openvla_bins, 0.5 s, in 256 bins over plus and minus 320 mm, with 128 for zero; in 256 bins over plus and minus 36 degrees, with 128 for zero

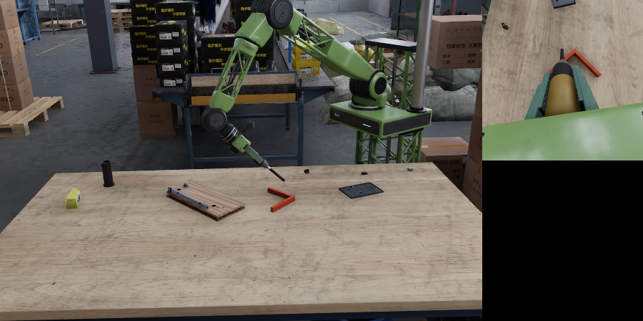R 73 3 1880, 72 64 27, 22 15 -96, 34. Base. Camera 845, -3 -93 -37

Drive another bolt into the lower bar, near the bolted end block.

149 128 128 154 188 150 57 128 128 128
